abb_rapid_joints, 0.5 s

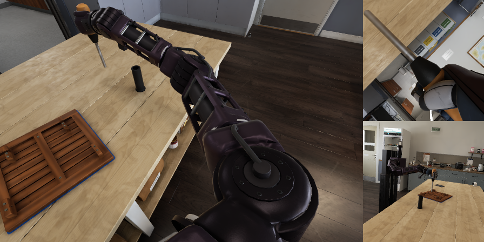R joints 74 43 -52 62 38 -31 -68, 755 -376 1054, 76 -64 -11, 62 76 -18, 0, tips 30 51 87, 16 28 66, 5 25 64, -7 22 62, -18 23 63. Torso joints 582. Base. Head -51 50. Camera 102 -66 1298, 40 -49 -77, -77 -63 0
MoveAbsJ [73.8,42.7,-51.7,61.5,38.3,-31.4,-68.1], vmax, fine, tool0;
g_MoveTo 0.0;
Set_thumb [30.4,51.1,87.5];
Set_index [16.2,27.9,65.8];
Set_middle [4.7,25.1,64.4];
Set_ring [-7.2,21.6,61.9];
Set_little [-17.8,22.8,63.1];
Set_torso [582.2];
Set_base [0.0,0.0,0.0];
Set_head [-50.7,50.0];

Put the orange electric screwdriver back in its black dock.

MoveAbsJ [74.0,42.6,-51.8,61.4,38.7,-31.7,-68.2], vmax, fine, tool0;
Set_thumb [28.3,61.1,81.5];
Set_index [16.4,35.8,42.6];
Set_middle [4.7,38.1,47.0];
Set_ring [-8.5,34.4,43.2];
Set_little [-18.1,32.7,37.1];
Set_base [2.9,-22.4,-1.9];
